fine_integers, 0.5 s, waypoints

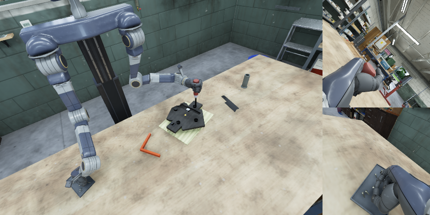R 387 -377 7, 14 -26 -96, -85 -53 2, 0, tips 18 39 105, 20 52 107, 6 45 63, -10 43 56, -22 42 51. L 381 416 259, 81 -58 8, -56 -81 -14, 0, tips 37 -64 103, 20 -34 73, 5 -33 73, -9 -29 69, -20 -28 67. Base. Camera 941 -76 829, -67 30 -68, 50 86 -12
38672,-37651,695,25898,-14252,3724,0,1795,3911,10546,1954,5195,10737,632,4470,6253,-995,4269,5565,-2165,4157,5081,38112,41641,25936,17913,-7092,20228,0,3650,-6403,10280,1958,-3440,7300,542,-3344,7267,-876,-2898,6872,-1956,-2831,6724,0,0,0

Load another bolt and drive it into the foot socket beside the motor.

38938,-37057,3790,26367,-13587,4314,0,1791,4274,10377,1940,4887,10474,632,4472,6290,-1008,4295,5530,-2102,4093,5113,38103,41599,27289,17675,-6906,20362,51,3382,-7394,9604,2150,-4240,5405,541,-4354,5285,-1061,-4207,4789,-2160,-3931,4629,-15,-1,-1
